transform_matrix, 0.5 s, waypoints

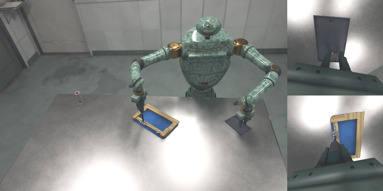R 550 -476 197, 0 0 -100, -85 52 0, 35. L 572 208 31, 0 1 -100, -41 91 1, 24. Base. Camera 1646 -253 1282, -74 -13 -66, -8 99 -11
right matrix: -0.523 -0.852 -0.001 0.550 -0.852 0.523 -0.005 -0.476 0.004 -0.002 -1.000 0.197; gripper: 0.035
left matrix: -0.914 -0.407 0.002 0.572 -0.407 0.914 0.012 0.208 -0.006 0.010 -1.000 0.031; gripper: 0.024
base: 0.000 0.000 0.000

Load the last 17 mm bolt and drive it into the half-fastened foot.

right matrix: -0.523 -0.852 0.000 0.549 -0.852 0.523 -0.003 -0.476 0.003 -0.001 -1.000 0.199; gripper: 0.025
left matrix: -0.997 0.078 0.004 0.571 0.078 0.997 0.011 0.213 -0.003 0.011 -1.000 0.037; gripper: 0.018
